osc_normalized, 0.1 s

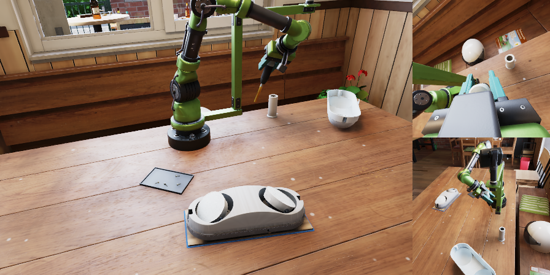R 11 321 261, -73 -10 -67, 13 95 -28, 35. Camera 967 -203 556, -84 24 -49, 30 95 -5

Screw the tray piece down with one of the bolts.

[0.070, -0.079, -0.040, -0.084, -0.016, -0.030, 1.00]
